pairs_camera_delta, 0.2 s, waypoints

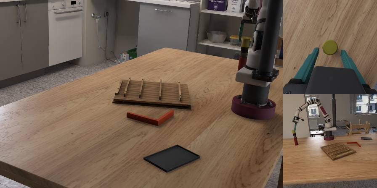R 527 -273 2002, -1 79 61, 99 10 -11, 56. Camera 567, 6 -94 -32

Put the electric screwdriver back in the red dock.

position x=+0 y=-22 z=-16 rotation rx=-0.1 ry=+0.0 rz=-0.1
